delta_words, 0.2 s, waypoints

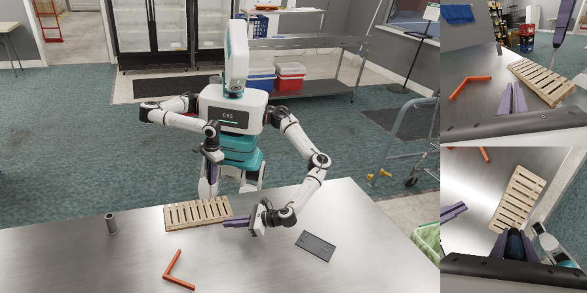R -17 850 1023, 0 100 -1, -55 1 83, 30. L 53 934 838, -87 43 25, 25 -5 97, 6. Base. Camera 1035, 2 55 83, 100 -3 0

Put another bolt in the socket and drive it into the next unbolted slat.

R right 10 down 15 away 15 tipaway 0 close 30 L right 50 tipnear 1 tipright 8 open 3 B500500500
